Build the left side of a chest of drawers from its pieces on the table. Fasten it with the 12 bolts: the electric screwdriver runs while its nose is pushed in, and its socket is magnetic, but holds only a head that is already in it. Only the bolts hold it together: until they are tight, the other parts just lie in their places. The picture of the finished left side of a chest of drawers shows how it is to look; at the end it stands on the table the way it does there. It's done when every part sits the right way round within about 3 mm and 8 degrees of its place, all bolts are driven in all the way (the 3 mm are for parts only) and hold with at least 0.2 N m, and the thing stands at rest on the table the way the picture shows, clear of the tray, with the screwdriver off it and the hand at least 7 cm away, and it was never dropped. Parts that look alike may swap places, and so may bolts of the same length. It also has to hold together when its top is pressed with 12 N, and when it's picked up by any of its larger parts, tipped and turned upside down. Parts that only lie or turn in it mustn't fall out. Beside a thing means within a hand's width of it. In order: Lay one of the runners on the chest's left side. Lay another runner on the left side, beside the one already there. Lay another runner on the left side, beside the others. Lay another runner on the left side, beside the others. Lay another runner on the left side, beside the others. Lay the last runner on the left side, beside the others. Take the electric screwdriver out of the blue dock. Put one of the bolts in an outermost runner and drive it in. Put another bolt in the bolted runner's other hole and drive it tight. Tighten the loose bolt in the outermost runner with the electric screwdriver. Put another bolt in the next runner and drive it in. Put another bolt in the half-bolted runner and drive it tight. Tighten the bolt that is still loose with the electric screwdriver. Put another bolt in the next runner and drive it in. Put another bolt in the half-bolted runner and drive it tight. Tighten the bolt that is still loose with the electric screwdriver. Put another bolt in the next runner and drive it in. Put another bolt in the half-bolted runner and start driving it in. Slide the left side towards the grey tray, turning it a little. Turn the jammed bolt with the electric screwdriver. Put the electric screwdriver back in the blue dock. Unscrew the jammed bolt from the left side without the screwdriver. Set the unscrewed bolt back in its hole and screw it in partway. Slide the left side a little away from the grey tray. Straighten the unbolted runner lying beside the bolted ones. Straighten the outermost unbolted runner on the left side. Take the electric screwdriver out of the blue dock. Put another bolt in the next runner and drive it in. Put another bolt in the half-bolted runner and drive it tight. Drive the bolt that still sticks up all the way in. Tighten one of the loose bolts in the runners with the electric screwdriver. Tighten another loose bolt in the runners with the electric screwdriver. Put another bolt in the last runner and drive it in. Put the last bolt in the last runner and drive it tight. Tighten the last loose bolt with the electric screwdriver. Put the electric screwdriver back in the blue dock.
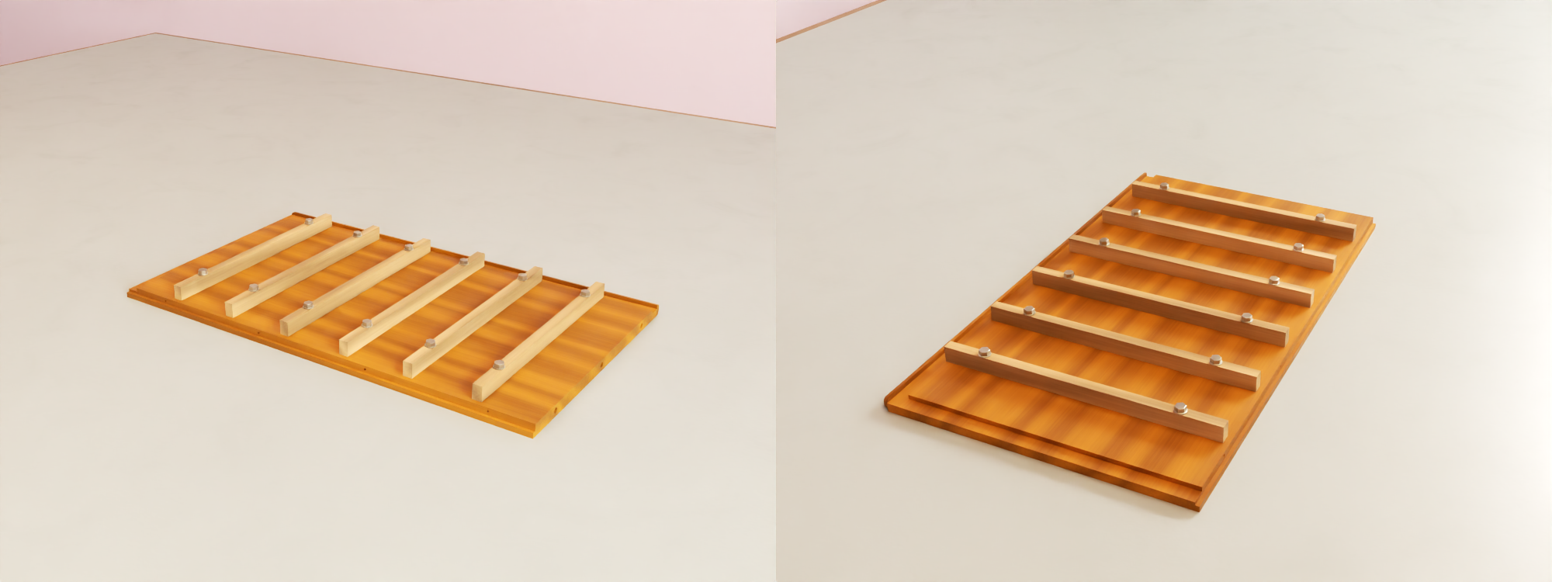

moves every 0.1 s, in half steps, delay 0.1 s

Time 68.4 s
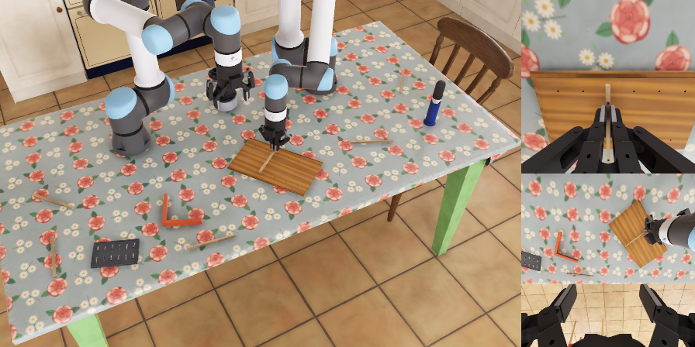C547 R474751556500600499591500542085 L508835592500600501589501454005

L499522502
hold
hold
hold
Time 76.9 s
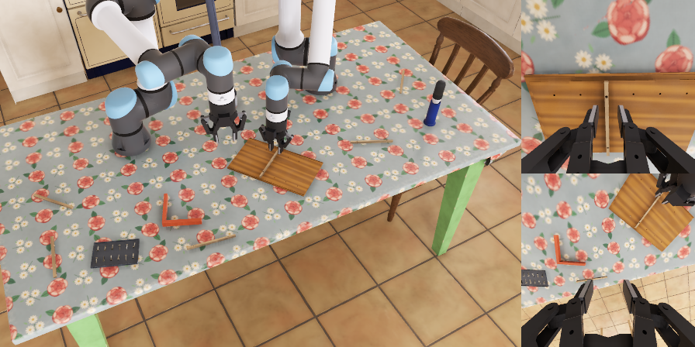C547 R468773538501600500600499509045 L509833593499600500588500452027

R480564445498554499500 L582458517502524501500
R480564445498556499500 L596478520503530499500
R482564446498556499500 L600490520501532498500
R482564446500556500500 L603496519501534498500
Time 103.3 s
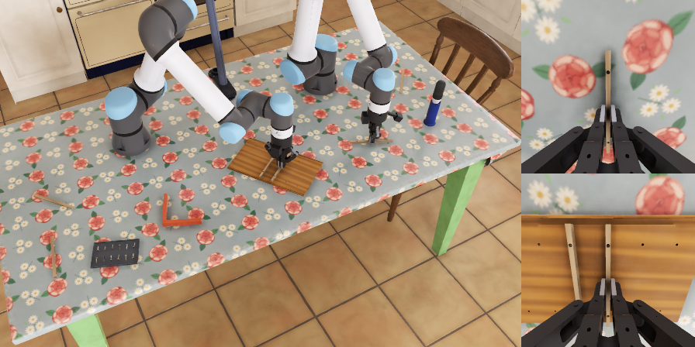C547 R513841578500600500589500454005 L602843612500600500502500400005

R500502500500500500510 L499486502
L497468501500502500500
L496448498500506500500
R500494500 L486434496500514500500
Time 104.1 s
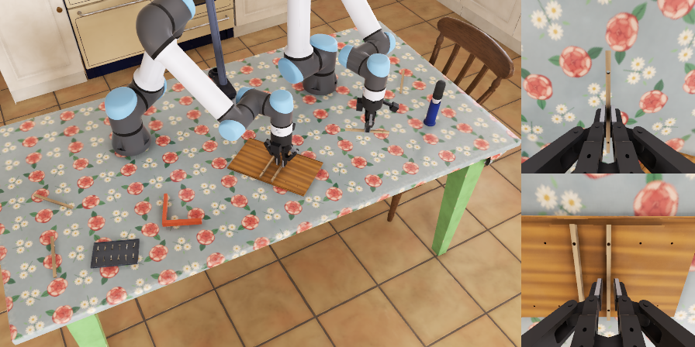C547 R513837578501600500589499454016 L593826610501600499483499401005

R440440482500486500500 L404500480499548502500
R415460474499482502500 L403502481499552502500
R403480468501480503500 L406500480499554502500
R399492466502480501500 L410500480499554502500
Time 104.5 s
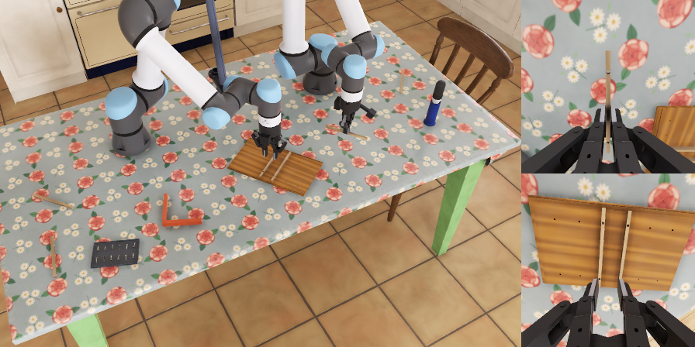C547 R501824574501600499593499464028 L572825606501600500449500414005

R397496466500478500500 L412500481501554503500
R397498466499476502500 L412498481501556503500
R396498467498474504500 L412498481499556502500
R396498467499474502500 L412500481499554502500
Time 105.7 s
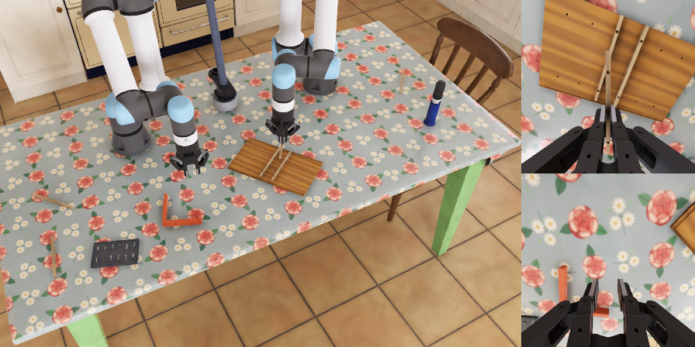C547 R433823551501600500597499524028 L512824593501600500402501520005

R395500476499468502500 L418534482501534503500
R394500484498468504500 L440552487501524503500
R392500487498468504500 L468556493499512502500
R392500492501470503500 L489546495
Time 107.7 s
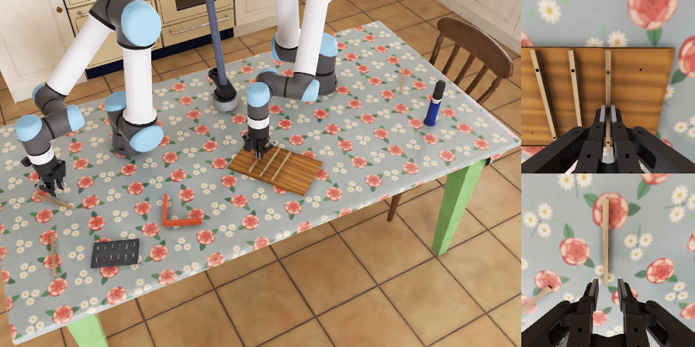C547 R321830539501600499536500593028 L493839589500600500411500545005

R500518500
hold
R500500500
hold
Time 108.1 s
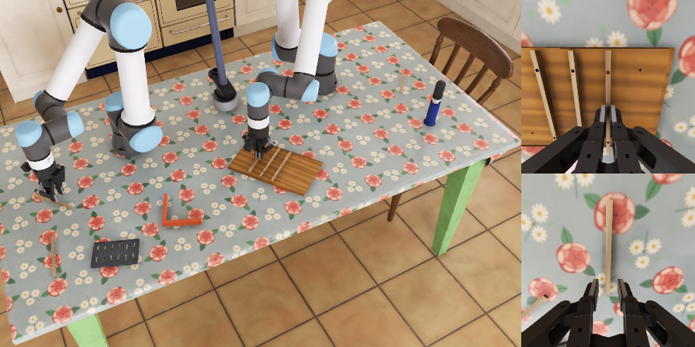C547 R320834538500600499536501593028 L493839589500600500411500545005

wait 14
L500502500
L501506498
L501506498
L501504498
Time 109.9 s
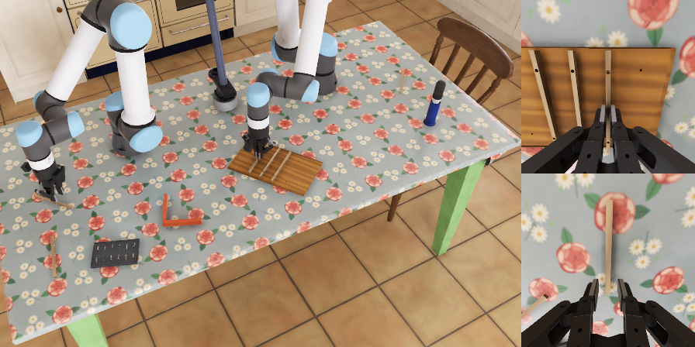C547 R320834538500600499536501593028 L493840589500600500411500545005

L500504500
hold
L500502500
L500502500
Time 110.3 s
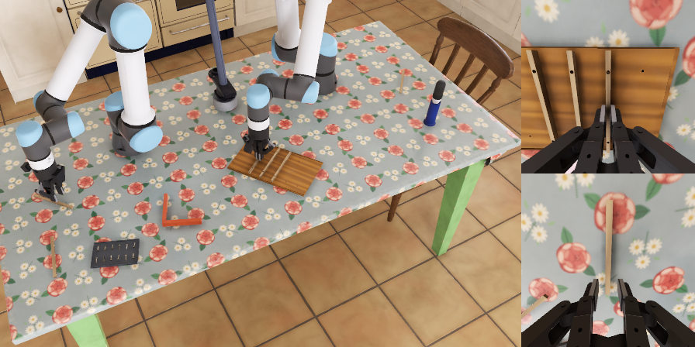C547 R320834538500600499536501593028 L493841589500600500411500545005

L500504500
hold
L500502500
hold
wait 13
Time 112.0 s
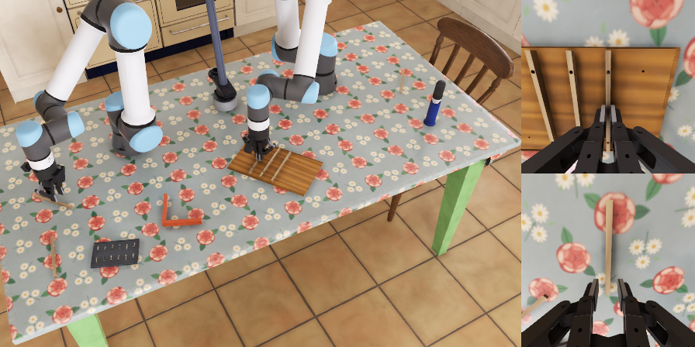C547 R320834538500600499536501593028 L493841589500600500411500545005

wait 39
R501504498 L500502500500500500514
R503516497 L500502500500500500510
R506528496500502500500
R506534496500504500500
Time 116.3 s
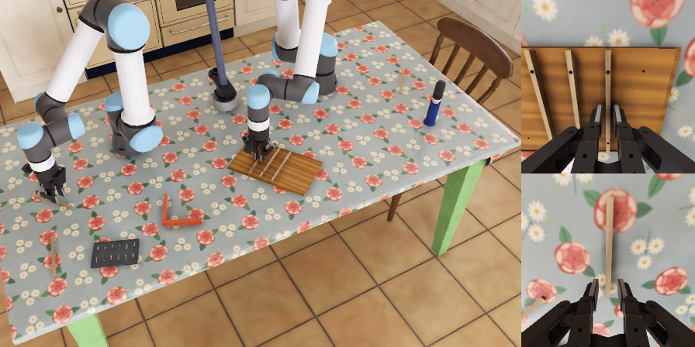C547 R320837538500600499536501593028 L493841589500600500411500545016

R505534498 L500494500
R503526499 L500480500
R500516500 L500468500
R500508500 L500464500
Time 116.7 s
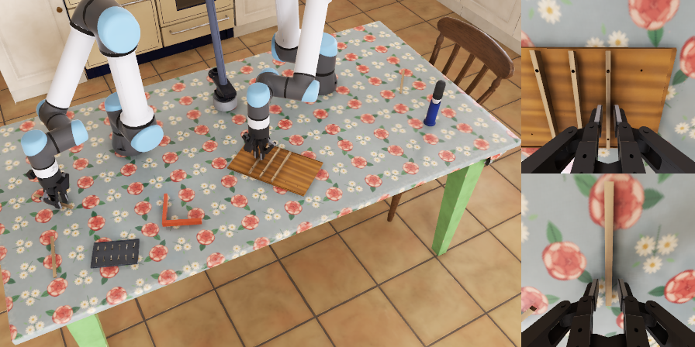C547 R321843537500600499537501593028 L493838589500600500411500545016

L500470500
L500482500
hold
hold
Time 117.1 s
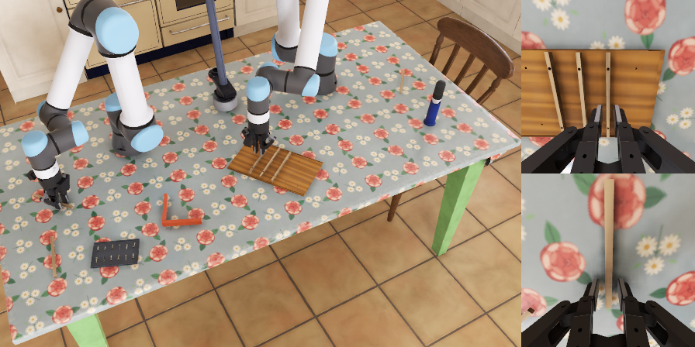C547 R321844537500600499537501593028 L493833589500600500411500545016

R500500500500500500472
hold
hold
hold
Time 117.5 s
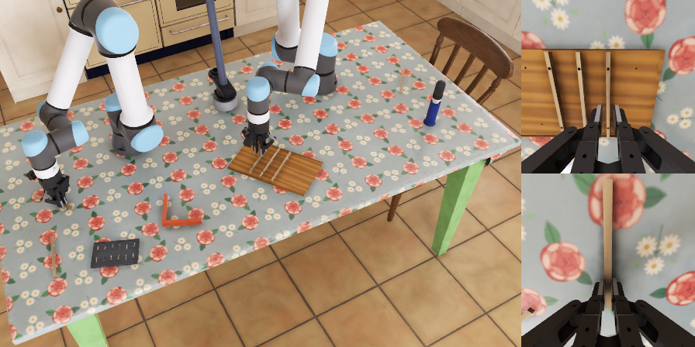C547 R321844537500600499537501593009 L493833589500600500411500545016

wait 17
R500494500 L502494501
R500484500 L505478498
R503466499 L511464494502494505500
R506448501503502499500 L520454489506480516500
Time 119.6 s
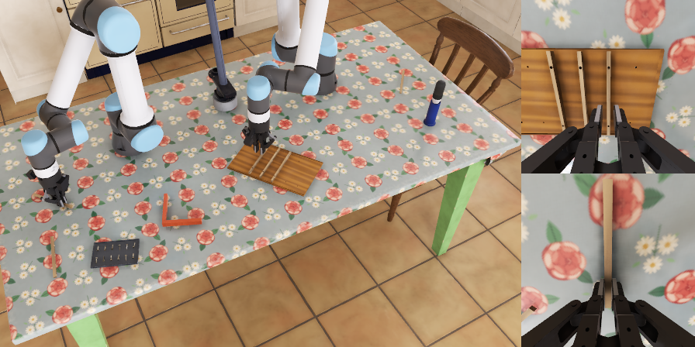C547 R321842537500600499537501593009 L494831589500600500411500545016

R521436503504504500500 L527454488512466527510
R550432507507506499500 L531454485514454539500
R577442510509508495500 L530458482510448546500
R591464512510508493500 L528462482505446548500
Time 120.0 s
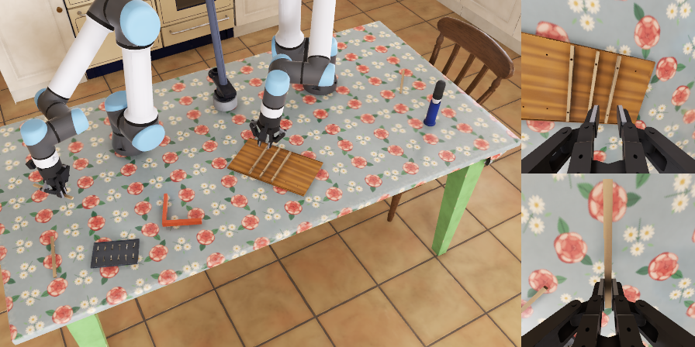C547 R327829538500600501540499592009 L499821586480598504405480523025

R599480513511510494500 L529462480501446548500
R602488512512512492500 L529460478496446549500
R602490512512512492500 L527462475492450547500
R605492514512512492500 L521470472489458539500
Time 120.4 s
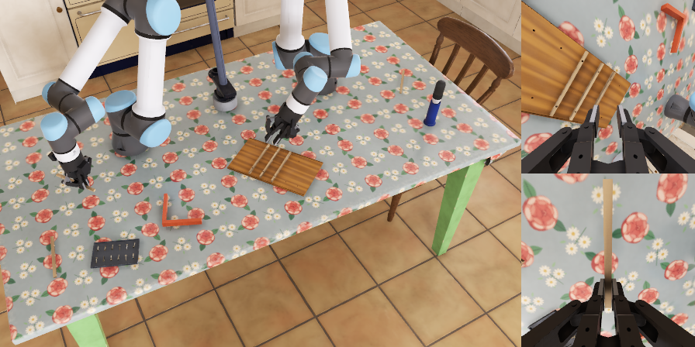C547 R348823541504600508547491588009 L506812582448585490417447485026

R606492512513512490500 L512484473491468526500
R604492513511514490500 L494504480494482515500
R605490514512516488500 L485514489497494507500
R605488514514516489500 L491512496
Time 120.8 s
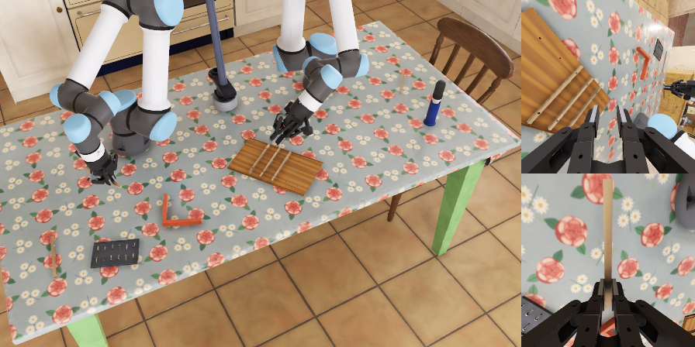C547 R371821544510598516554481582009 L508809576436572471435430471026

R604490513515514487500
R606490512513514486500
R608490513513516486500
R608490513513516486500
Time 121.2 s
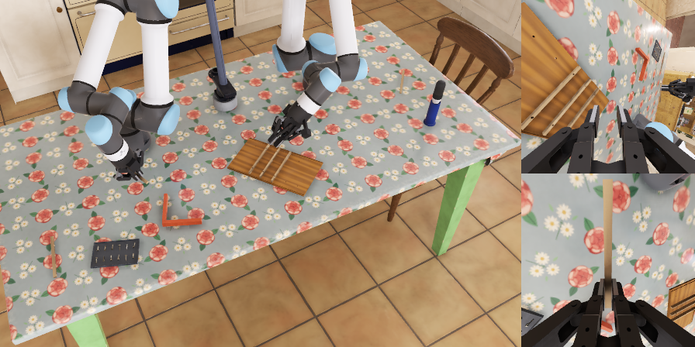C547 R394819546519595524561470573009 L507810576436571470436429471026

R604490511513516486500
R606490512511518485500
R607492514511518485500
R607492514511516485500
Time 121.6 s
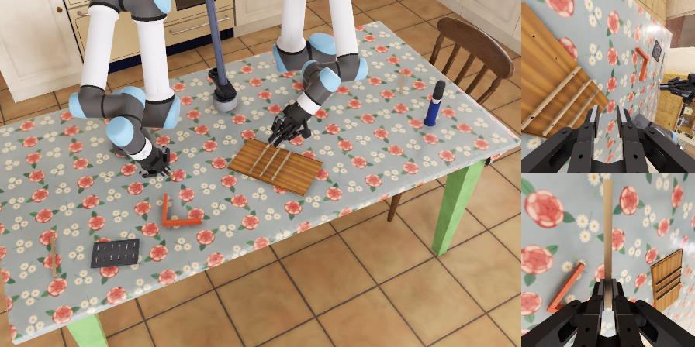C547 R417817549530591529566458562009 L507810576436571470436429471026

R608490513511516485500
R606490512509516484500
R604490513509514484500
R605490514509514484500
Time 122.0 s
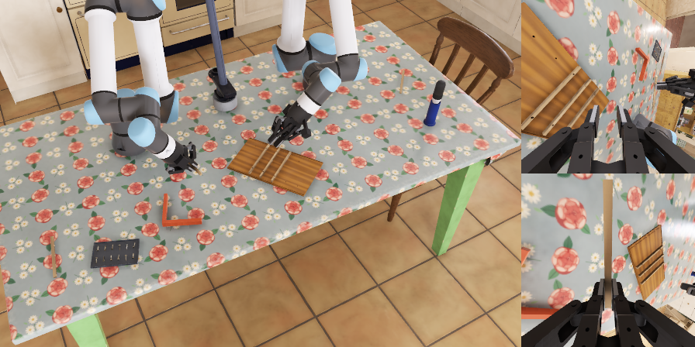C547 R440814552542585531568448551009 L507810576436571470436429471026

R605488514506514485500
R606488512506514485500
R608490513506514485500
R606492512506512485500
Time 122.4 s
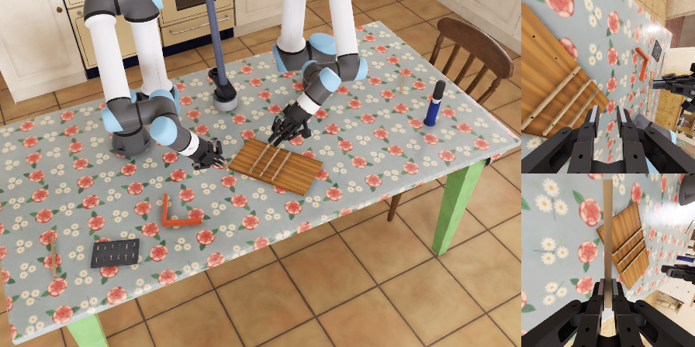C547 R463812555552579532568439541009 L507810576436571470436429471026

R604494513506512487500
R605498515505512489500
R598508517502510490500
R583522519502506490500
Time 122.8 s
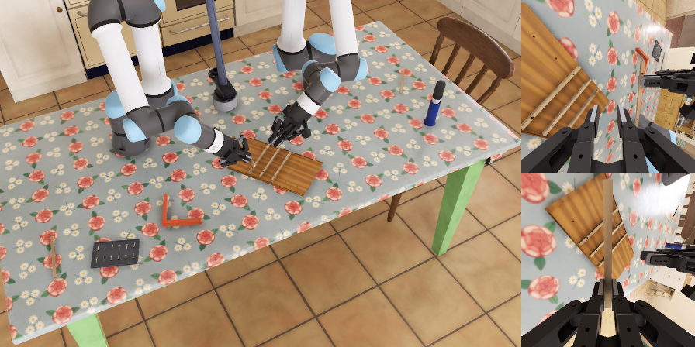C547 R486810558560574530566433533009 L507810576436571470436429471026

R564528517501504492500
R542528514
R522520510
R509512504
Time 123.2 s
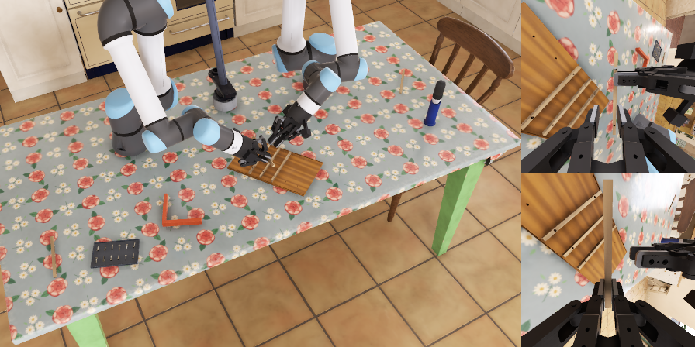C547 R500815561564571529564430530009 L507810576436571470436429471026

R502504501
hold
hold
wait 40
L493506497
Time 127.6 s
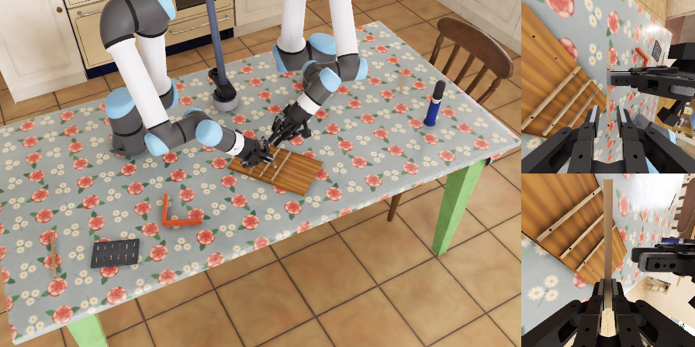C547 R501817562564571529564429530009 L507810576436571470436429471026

L484516493
L480522491
L478524490
L480520491
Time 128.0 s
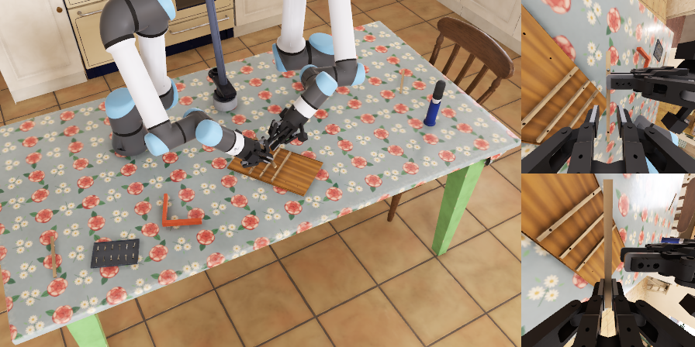C547 R501817562564571529564429530009 L503814574436571471436429471026

L484516493
L491508496
hold
hold
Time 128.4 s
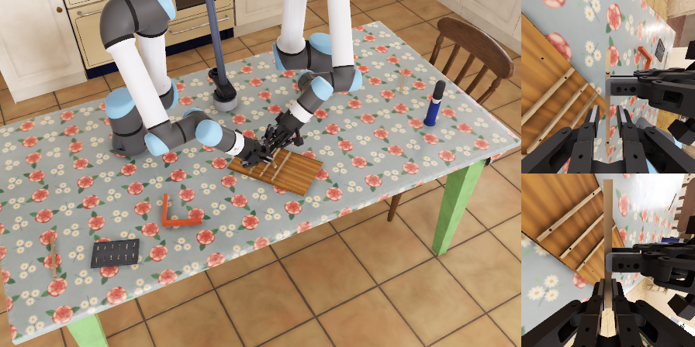C547 R501817562564571529564429530009 L500817573436571471436429471026

L502500501500500500474
hold
L500500500
hold
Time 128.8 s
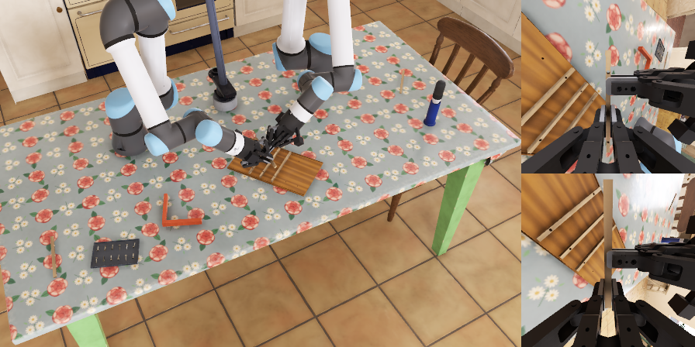C547 R501817562564571529564429530009 L501817573436571471436429471005

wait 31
R500500500500500500519
hold
hold
hold
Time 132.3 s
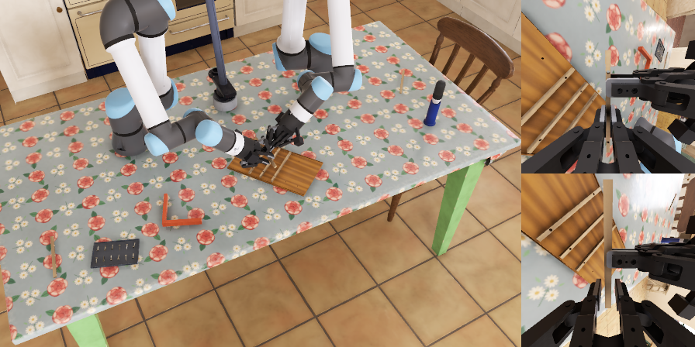C547 R501817562564571529564429530030 L500817573436571471436429471005

hold
R495494498
R484482493
R464474482
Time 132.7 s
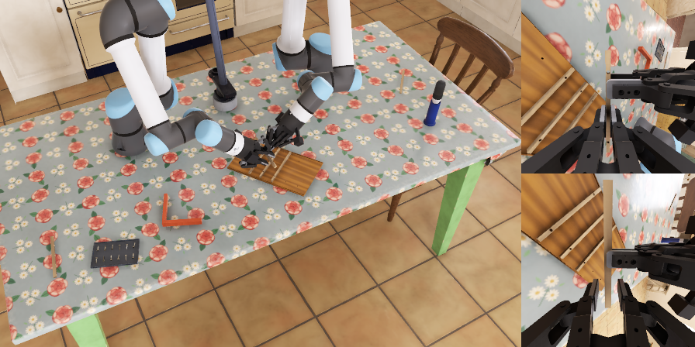C547 R501816562564571529564429530028 L500817573436571471436429471005

R443472471498500504500
R427478463498500505500 L504502500502502496500
R414488458499500508500 L513508501503508493500
R407498453498502510500 L522512501505518485500
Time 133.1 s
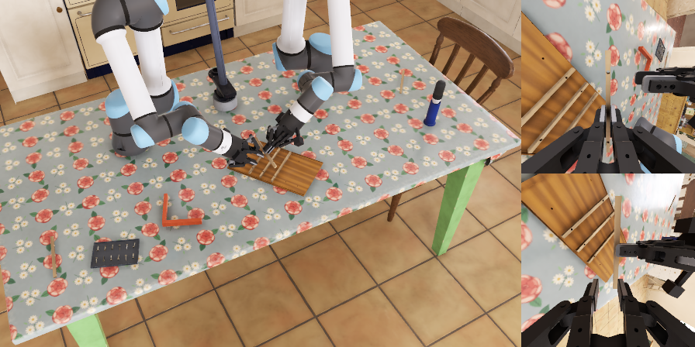C547 R489811556564572528565431531028 L501817573436571471435430471005

R406504450495502511500 L530514500509530475500
R407508453494500513500 L536516503510538467500
R405510452496500514500 L538516504510546458500
R404508449495500515500 L538516504505550454500
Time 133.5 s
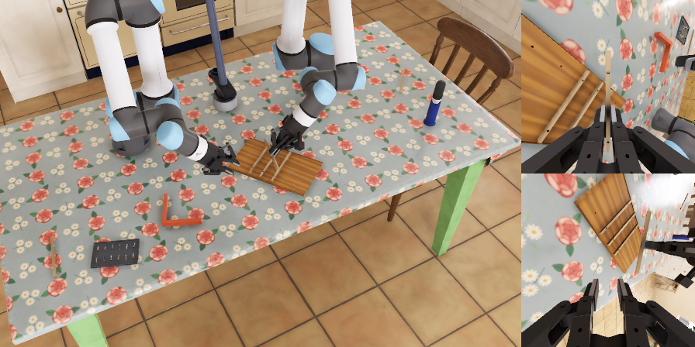C547 R469811546559577525570436532028 L507820573444582487420443483005

R404508449494500515500 L539518502501552452500
R406508450494500515500 L539522500497550453500
R404510449495502515500 L538524499492550453500
R404510449495502517500 L536530498488548458500
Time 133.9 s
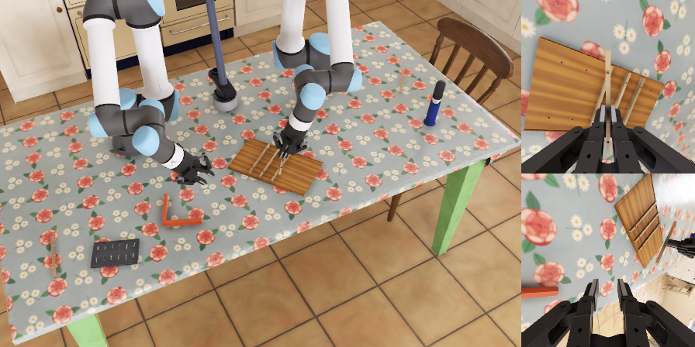C547 R448813535552583521575444534028 L516824574473596504405473516005

R404510449493500516500 L534538497487540464500
R404510449495500517500 L527544499491526476500
R404510449495502517500 L515544500494512489500
R406510450493502516500 L506540501497502497500
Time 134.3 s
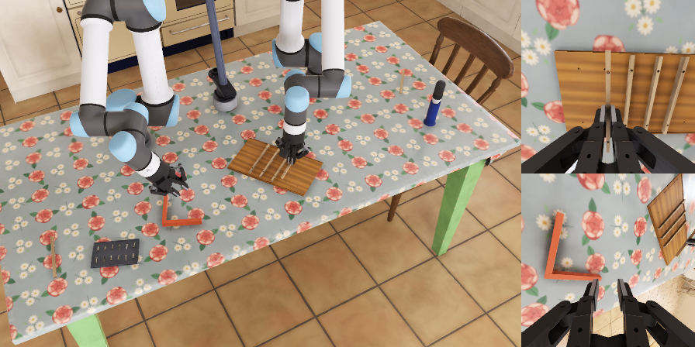C547 R427815524543589517581454535028 L523832573498600501411498545005

R404510449492502518500 L502530501
R405510452494502519500 L500518500
R404508451495502517500 L500506500
R404508451495500517500
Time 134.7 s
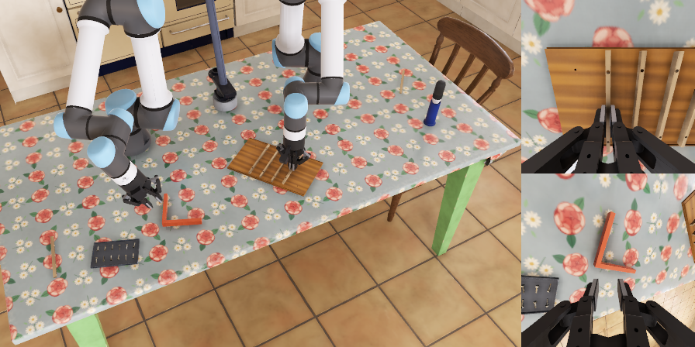C547 R407817513533594512587465535028 L524839573500600500411500546005

R402510450493500516500
R402512450493502516500
R404510451495502517500
R404508449495502517500
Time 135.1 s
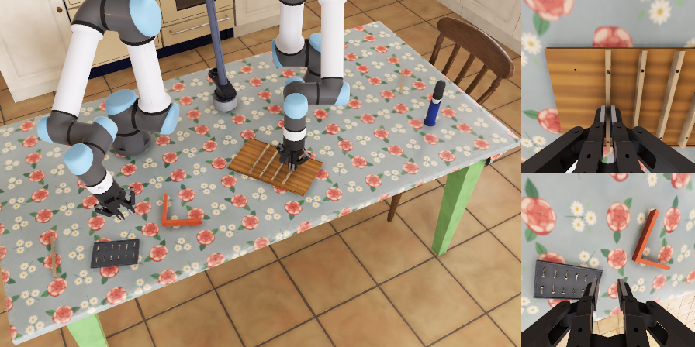C547 R386818503523597508590476536028 L524839574500600500411500546005

R403506448494502515500
R403506448494502515500
R404508449495502515500
R406510450496502514500
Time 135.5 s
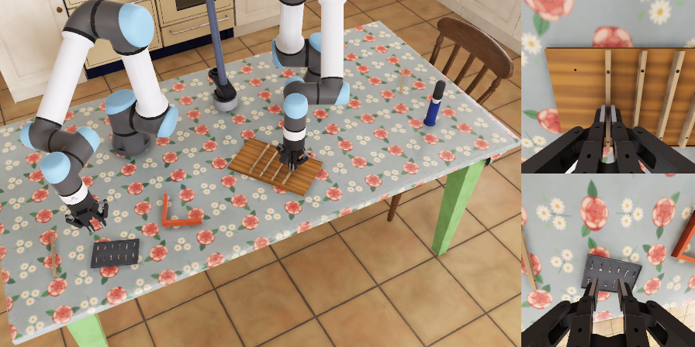C547 R365820492513599504593487535028 L524839573500600500411500546005

R405510447495500511500
R404512449495500511500
R406518450495502511500
R418532457496502509500
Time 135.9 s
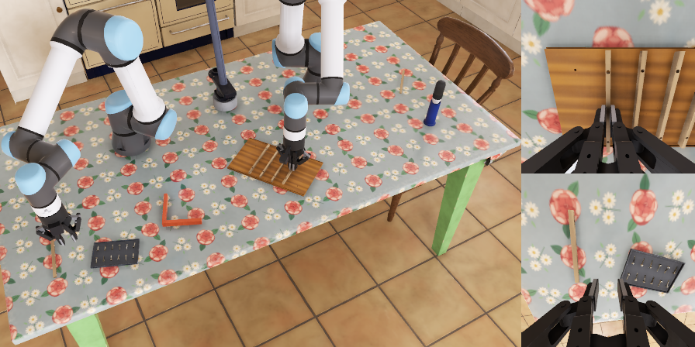C547 R344822481505600501594495535028 L524839573500600500411500546005

R439550469497500507500
R462552481
R486542492
R497524497
